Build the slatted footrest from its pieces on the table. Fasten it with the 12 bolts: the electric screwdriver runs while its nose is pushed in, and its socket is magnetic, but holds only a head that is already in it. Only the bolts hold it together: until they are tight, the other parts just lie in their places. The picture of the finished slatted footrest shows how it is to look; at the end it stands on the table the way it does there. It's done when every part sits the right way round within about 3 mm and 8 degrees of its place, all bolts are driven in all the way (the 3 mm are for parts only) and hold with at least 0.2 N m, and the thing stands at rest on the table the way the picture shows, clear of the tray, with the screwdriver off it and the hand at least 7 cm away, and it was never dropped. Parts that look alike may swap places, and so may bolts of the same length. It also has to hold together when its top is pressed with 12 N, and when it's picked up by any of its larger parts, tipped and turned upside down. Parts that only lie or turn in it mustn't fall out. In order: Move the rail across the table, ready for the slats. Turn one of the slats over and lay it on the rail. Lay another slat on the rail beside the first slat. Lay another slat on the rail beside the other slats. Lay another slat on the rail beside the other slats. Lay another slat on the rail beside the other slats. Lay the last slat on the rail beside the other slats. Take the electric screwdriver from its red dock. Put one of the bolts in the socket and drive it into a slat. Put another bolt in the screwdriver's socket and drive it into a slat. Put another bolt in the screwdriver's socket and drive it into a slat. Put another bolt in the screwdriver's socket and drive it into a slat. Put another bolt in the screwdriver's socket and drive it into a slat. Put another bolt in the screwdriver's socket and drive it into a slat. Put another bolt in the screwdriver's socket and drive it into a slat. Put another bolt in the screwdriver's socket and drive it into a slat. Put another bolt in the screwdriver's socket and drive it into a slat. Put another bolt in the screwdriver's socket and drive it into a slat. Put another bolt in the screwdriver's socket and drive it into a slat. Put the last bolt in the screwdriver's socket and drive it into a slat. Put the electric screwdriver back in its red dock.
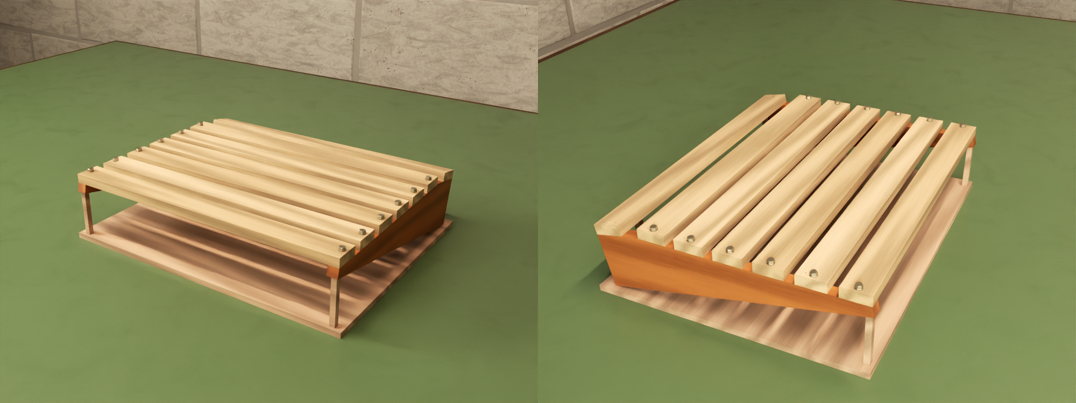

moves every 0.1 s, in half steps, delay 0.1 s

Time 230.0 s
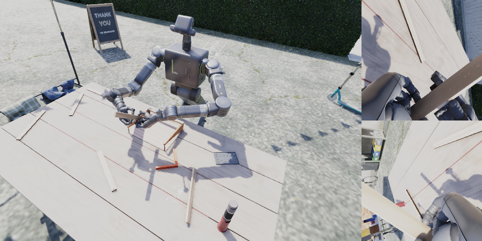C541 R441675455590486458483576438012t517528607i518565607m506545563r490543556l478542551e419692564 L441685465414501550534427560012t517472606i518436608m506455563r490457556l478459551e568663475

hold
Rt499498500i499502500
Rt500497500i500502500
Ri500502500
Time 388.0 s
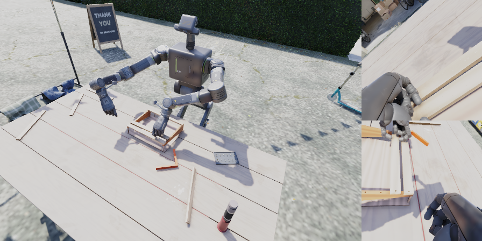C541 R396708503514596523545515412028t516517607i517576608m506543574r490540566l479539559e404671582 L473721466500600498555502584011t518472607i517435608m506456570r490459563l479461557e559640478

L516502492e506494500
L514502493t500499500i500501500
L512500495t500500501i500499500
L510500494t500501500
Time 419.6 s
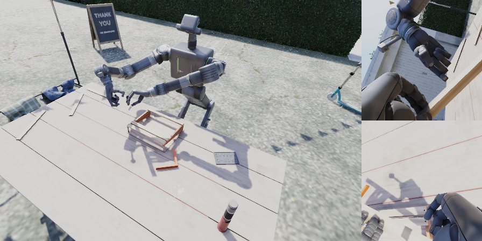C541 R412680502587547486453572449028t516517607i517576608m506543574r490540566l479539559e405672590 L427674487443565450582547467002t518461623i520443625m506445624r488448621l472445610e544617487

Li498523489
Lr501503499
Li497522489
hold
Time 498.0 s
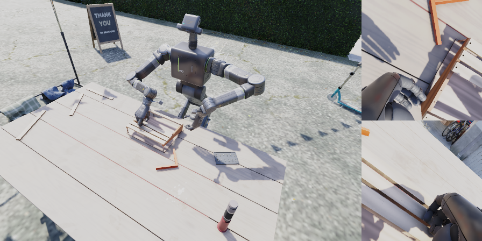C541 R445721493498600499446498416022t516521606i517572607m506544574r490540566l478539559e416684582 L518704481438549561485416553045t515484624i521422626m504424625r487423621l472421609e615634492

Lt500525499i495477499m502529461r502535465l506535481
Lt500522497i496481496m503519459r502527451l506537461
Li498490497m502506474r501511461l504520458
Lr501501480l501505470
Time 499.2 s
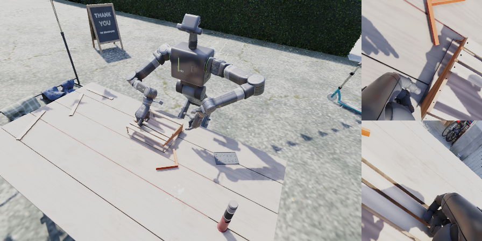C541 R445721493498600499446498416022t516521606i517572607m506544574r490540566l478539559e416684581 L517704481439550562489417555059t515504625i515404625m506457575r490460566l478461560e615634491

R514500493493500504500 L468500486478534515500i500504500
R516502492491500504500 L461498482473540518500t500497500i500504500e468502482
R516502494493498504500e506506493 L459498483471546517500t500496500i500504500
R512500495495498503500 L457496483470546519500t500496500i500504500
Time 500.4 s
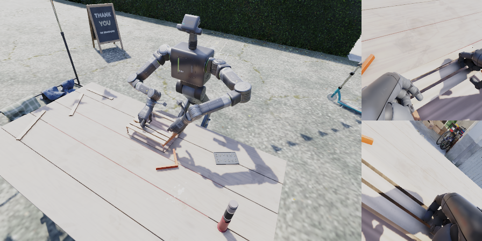C541 R449722490493599492447489416022t516521606i517573607m506544574r490540566l478539559e419686579 L493704469478573565572467561037t515491625i515420625m506457575r490460566l478461560e595641482

L458500485468546519500t500496500i500505500e457520491
L458498487468546519500t500496500i500505500
L457498489468546519500t500496500i500506500
L459500490470546519500t500496500i500506500
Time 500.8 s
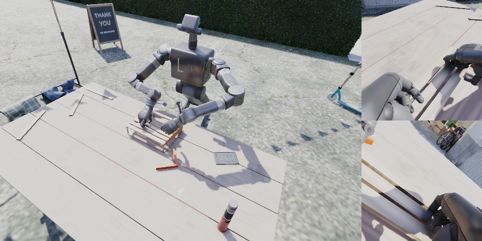C541 R449722490493599492447489416022t516521606i517573607m506544574r490540566l478539559e419686579 L485704466487583554591488539030t515487625i515426626m506457574r490460566l478461560e586646480

Ri499500501 L460500488470548519500t500495500i500506500
L460500486470548519500t500495500i500506500
L460498486468546521500t500495500i500506500
L462498486468546521500t500495500i500506500e446514501
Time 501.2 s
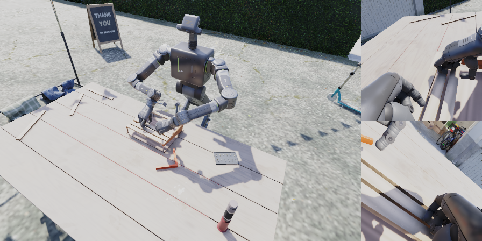C541 R449722490493599491447489416022t516521606i517572608m506544574r490540566l478539559e419686579 L476705463491591540599506508022t515481625i515433626m506457574r490460566l478461560e576652479

L464500487470546519500t500495500i500506500
L466502489471544517500t500495500i500506500
L471510493476538515500t500495500i501506500
R500500502 L477516494481528512500t500494500i501505500
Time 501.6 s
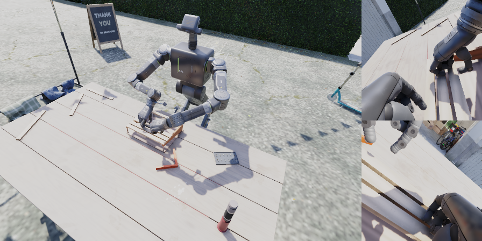C541 R449722490493599491447489416022t516521606i517572608m506544574r490540566l478539559e419686579 L468705460488597523594518472011t515475625i516441626m506457574r490460566l478461560e563655480

L486526497487518509500t500494500
Ri499500500 L492532498493510504500t500494500
L498534501t500494500
L500532502t500494500
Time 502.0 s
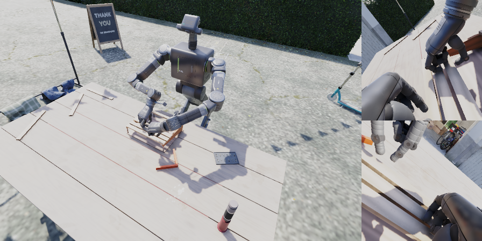C541 R449722490493599491447489416022t516521606i517572608m506544574r490540566l478539559e419686579 L466711459486597518591520463003t515469625i516444626m506457574r490460566l478461560e559658482

L500526500t500494500
L500518502t501494498i501506498m500500499r500500499
L500510502t500498500i500500499m500499500r499500500
Li500499500r499500500
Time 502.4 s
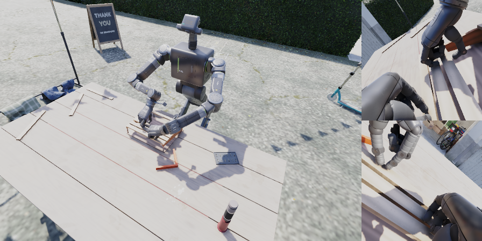C541 R449722490493599491447489416022t516521606i517572608m506544574r490540566l478539559e419686579 L466716459486597518591520463000t516461624i517447625m506457574r490460566l478461560e557662483

Li499497501r500500501
L501498502r501500500
Lm500501500
hold
L502502500t499502500
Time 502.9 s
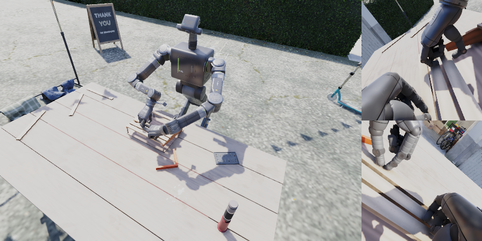C541 R449722490494599491447489416022t516521606i517572608m506544574r490540566l478539559e419686579 L466716459486597518591520463000t515461624i516444626m506456574r490460566l478461560e557662483

Ri500501500 L501508502
L501512502t499503500
L500516502
hold
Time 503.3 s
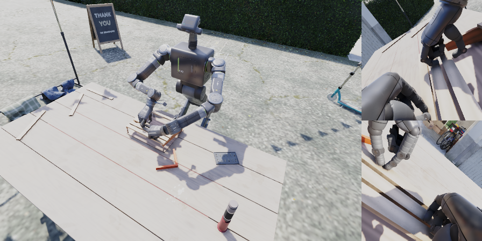C541 R449722490493599492447489416022t516521606i517573607m506544574r490540566l478539559e419686579 L466717459486597518591520463000t516460623i516444626m506457574r490460566l478461560e557662483

Lt498505502
Ri500499500 L501514504
L500516506500502500500
L500516506
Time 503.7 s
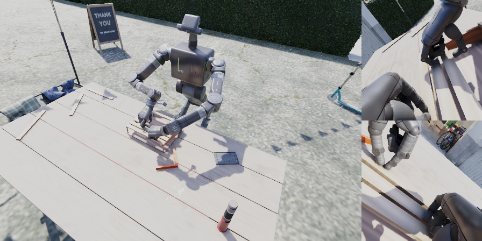C541 R449722490493599492447489416022t516521606i517573607m506544574r490540566l478539559e419686579 L466717459486597518591520463000t516460624i516444626m506457574r491460566l478461559e556662483

hold
Lt499503501
L498516508t500502501
Lt500501500
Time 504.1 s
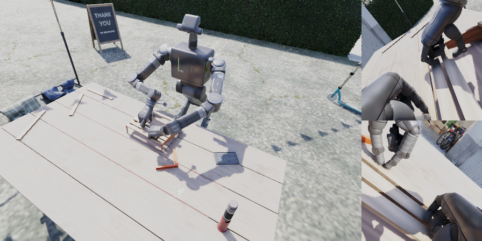C541 R450722490493599492447489416022t516521606i517572607m506544574r490540566l478539559e419686579 L466717458486597518590520462000t514461624i516444626m506457574r491460566l478461559e556662483

Lt501501500
L500514506
hold
hold
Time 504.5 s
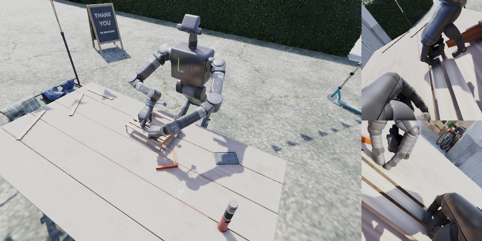C541 R449722490494599492447489416022t516521606i517572607m506544574r490540566l478539559e419686579 L466717458486597518590520462000t515460623i516444626m506457574r491460566l478461559e556662483

hold
hold
Lt500503501
L499514506
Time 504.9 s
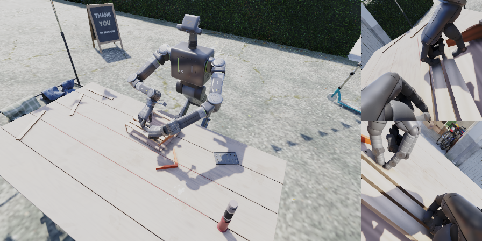C541 R449722490494599492447489416022t516521606i517572607m506544574r490540566l478539559e419686579 L466717459486597518590520462000t515460623i516444626m506457574r491460566l478461559e556662483

Rt501504500i501496501
Rt500503500i500498500r500501499 Lt499502501
Rt501506499i501495499m500500497r500500498l501501498
Rt501509497i501493497r500500497l501501497
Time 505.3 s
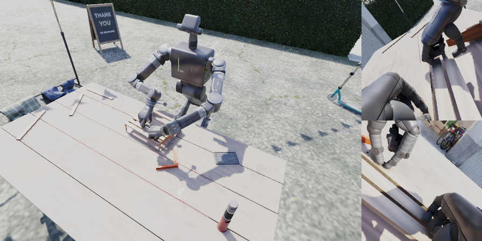C541 R450722490493599491447489416019t517523607i517570608m506544574r490540566l478539559e419686579 L467716458486597517590520462000t515462624i516444626m506457574r491460566l478461559e556662483

Rt501510497i501492497m500500497r500500497
Rm500500497r500500497l501501498 L498516508
Rt500507499i500498500m500500497r500500497l501501498
Rt500509498i500496499m500500497r500500497l501501498 L496516507
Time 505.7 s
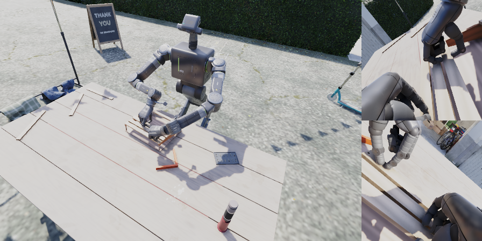C541 R450721491494599491447489416012t518527605i518564605m506544570r490540562l479540556e419686579 L467716459486597517590520462000t515462624i516444626m506457574r491460566l478461559e556662483

Ri500495499m500500497r500500497l500500498
Rt501509497i501494498m500500497r500500497l500500498
Rt501509498i501495499m500500497l500500498 L497516503t501501501
Rt501509498m500500497r500501498l500501498
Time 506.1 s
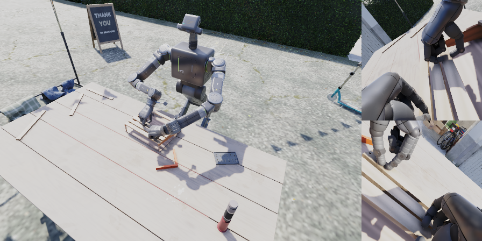C541 R450721491494599492447489416006t518530604i519559604m506544566r491540559l478541553e419686579 L466717459486597517590520462000t515461624i516444626m506457574r491460566l478461559e556662483

Rt500509498i500497500l500501498
Rt500509498i500497500m500501498 L497518505
Rt500509498i500497500r499501499
Rt500509498i500497500 L497518505
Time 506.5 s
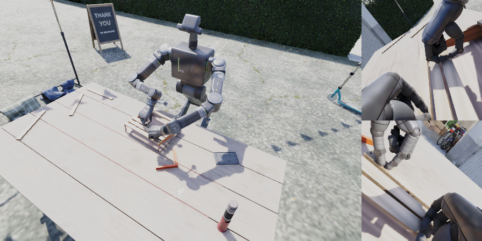C541 R451721491494599492447489416000t518534605i519555604m507545563r491541557l478542551e419686579 L467716459486597517590520462000t515461624i516444626m506457574r491460566l478461559e556662483

Rt500509497i500497499r499501499
R500498500t500505499i500497500r500502499 Lt499502500
Ri501496499
Rt501505499
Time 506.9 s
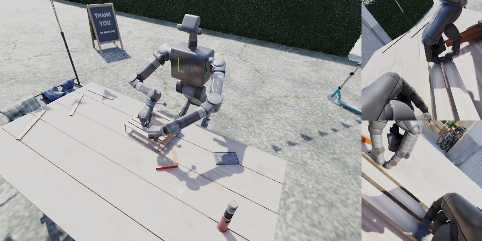C541 R450722490493599492447489416000t517542603i519553606m507545563r490543556l478542551e419686579 L466717458486597518590520462000t515461624i516444626m506457574r491460566l478461559e556662483

Rt501505499i501495498
Rt501505498i500495498
Rt501505498
Ri501495498 L498514508t500502501
Ri501495498
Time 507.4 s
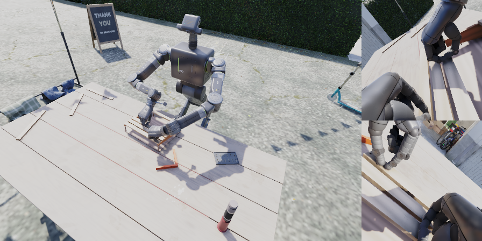C541 R450722490493599492447489416000t518544603i520551606m507545563r490543556l478542551e419686579 L466717458486597518590520462000t515461623i516444626m506457574r491460566l479461559e556662483

Lt500503502
Rt501505498i501495497
Rt501506498i501494497 L500516508t500504502
Lt500503501
L500516506
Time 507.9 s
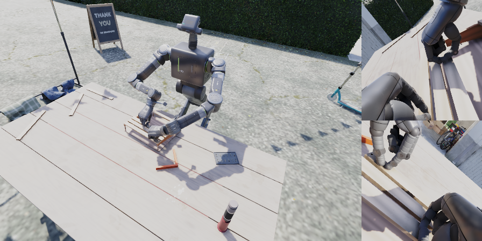C541 R450722490493599492447489416000t517545603i520550606m507545563r490543556l478542551e419686579 L466717459486597518590520462000t515460624i516444626m506457574r491460566l478461559e556662483

hold
L498514508t500502500
Rt503505498i500494496 L498516508
hold
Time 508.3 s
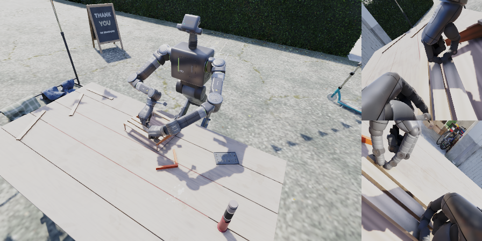C541 R450722490493599492447489416000t515546603i521550607m507545563r490543556l478542551e419686579 L466717459486597517590520462000t515461624i516444626m506457574r491460566l478461559e556662483

Rt503505499i499494497
Rt503500502i498498499m500500501r500500501
Rt503495504i497503501m500499504r500498504l501499503
Rt502494504i496503501m500499507r500498506l501498505 Lt499502501
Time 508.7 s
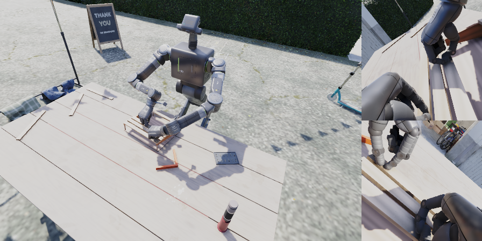C541 R450722490493599492447489416000t515549603i522548607m507545563r490543556l478542551e419686579 L466717459486597518590520462000t515461624i516444626m506457574r491460566l479461559e556662483

Rm500499507r500498506l501498506
Rt504498502i499501500m500500506r500499505l500499505 Lt499503501
Rt504508497i502493496m500500502r500500501l500500501
Rt503511495i502491494m500500497r500500497l500500498 Lt500502501
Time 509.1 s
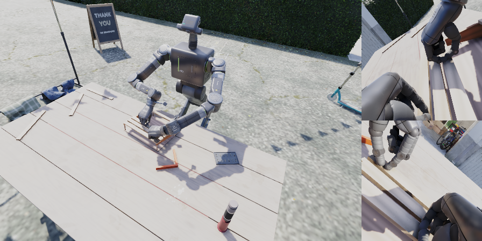C541 R450721490494599491447489416000t516542606i519552608m507544571r490541563l479539557e419686579 L466717459486597517590520462000t515461624i516444626m506457574r491460566l478461559e556662483

Rt502509495i502492495m500500497r500500497
R500500502t502504498i501496497m499500497r500500497l501501498
Ri501496498m499500497r500501498l501501498
L498514508
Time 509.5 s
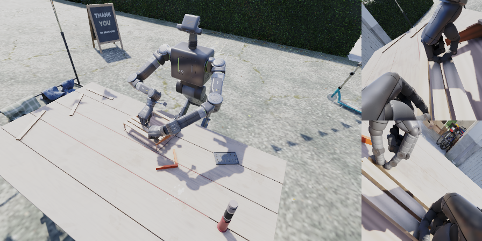C541 R450722490493599492447489416000t515546604i519550607m506544568r490541560l479540555e419686579 L466717458486597517590520462000t515461624i516444626m506457574r491460566l478461559e556662483

hold
R500498502t503500500i500499498 L498512508
R500494502t502491503i498509500m500500504r500500502l500500502 L498508508
R500492500t500480502i497519500m500500506r500499505l500500503 L499504506t500502500
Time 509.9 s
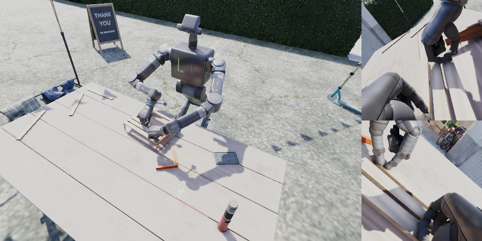C541 R450721490494599492447490416000t516544605i519552607m506544567r490541559l479540554e419686579 L466716459486597518590520462000t515462624i516444626m506457574r491460566l479461559e556662483

R500490500t500478502i497520501m500501505r500499504l500499503 L499498506
R500490502t500484501i498514500m500501503l500500503 L499492506
R500490502m500500503r500500502l500500502 L501484504
Rt501497500l500500502 L501478502
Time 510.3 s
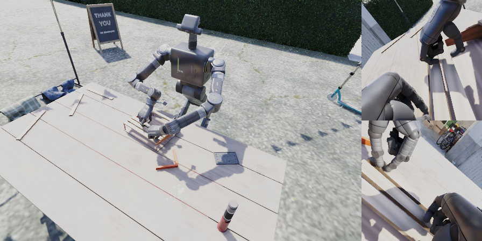C541 R450720490494599492447490416020t516523607i517571608m506544572r490540563l479540558e418686579 L466716459487597518590519462000t515463624i516444626m506457574r491460566l479461559e557662483

R501496502t500499499r500500502 L501478502t500499500
Rl500499501 L499484504
hold
L501496502
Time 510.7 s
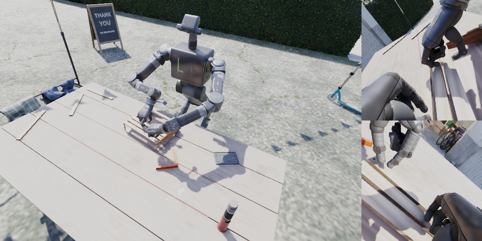C541 R450720490494599492447489416022t517521606i517572607m506544574r490540565l479539559e418685579 L466713459486597518590520462000t515463624i516444626m506457574r491460566l479461559e558660482

L501498502
hold
hold
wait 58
R500492502 L501488502
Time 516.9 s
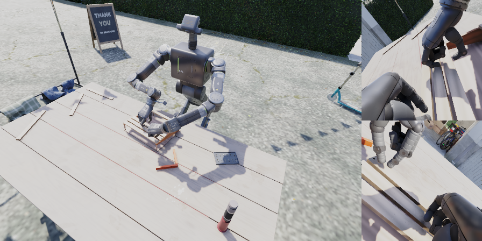C541 R450720490494599492447489416022t517522606i517572607m506544574r490540565l479539560e418685579 L466713459486597518590520462000t515462624i516444626m506457574r491460566l479461559e558661482

R500486502 L502478500
R495474505 L512468495499496496500
R491466512500498498500 L526466486500492492500
R475464525503496495500 L547470477500488485500
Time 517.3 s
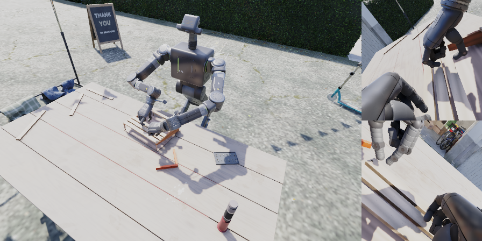C541 R449716491494599492447490416022t517521606i517572607m506544574r490540565l479539560e417684579 L468708458488598518592517464000t515462624i516444626m506457574r491460566l479461559e560658481

R459466539506496491500 L566480469500486482500e537468491
R441474555509494488500 L578494462500482475500
R430480567510492484500 L585504455501478473500
R421488575511490482500e446470594 L581510456501480473500
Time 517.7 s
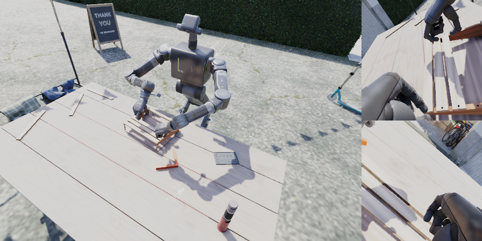C541 R438711501502600497450499413022t517521606i517572607m506544574r490540565l479539560e409680591 L483707450501599517597503476000t515462624i516444626m506457574r491460566l479461559e568652480

R419490577511492480500 L574510461500482475500
R419492577511492480500 L555506470499488481500
R419492577513490483500 L538500479499490487500
R421492575513490483500 L521498491
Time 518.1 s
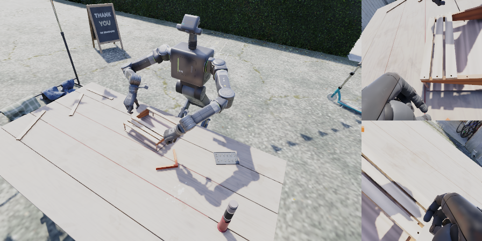C541 R423709516515599505456511411022t517521606i517572607m506544574r490540565l479539560e400673610 L496709443513598518598490486000t515462624i516444626m506457574r491460566l479461559e572650479

R422490573511490482500
R429490569511492482500
R437488561510494486500
R453490546507494489500
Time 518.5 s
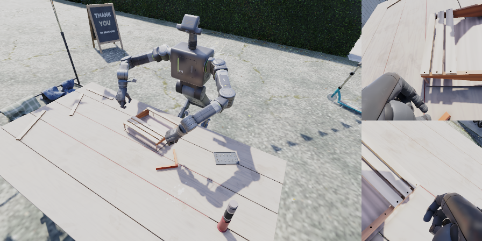C541 R409708530526596514464523410022t517521606i517572607m506544574r490540565l479539560e398666624 L497709442513597518598489486000t515462624i516444626m506457574r491460566l479461559e572650479

R469494533504496493500
R485496517503498497500
hold
hold
